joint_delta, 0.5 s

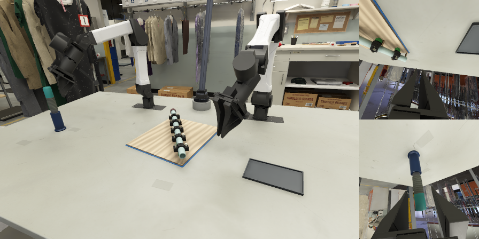R joints -33 -2 105 34 89 -1, 396 -517 164, 58 -37 -73, 53 85 0, 56. L joints 11 -1 121 15 73 -11, 442 186 95, 61 -41 -68, 51 86 -7, 12. Camera 971 268 381, -84 -35 -41, -37 93 -4

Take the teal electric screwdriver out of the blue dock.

R495526496461507505501 L365443482658563532501
